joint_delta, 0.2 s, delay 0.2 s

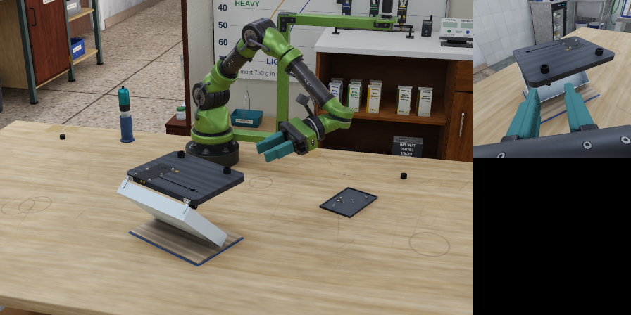R joints -54 40 11 90 -112 125 -95, 360 250 201, 59 -76 -28, -76 -64 13, 34. Camera 1824 575 840, -88 -24 -40, -26 97 -1

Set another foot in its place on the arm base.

R490516608401613556399500
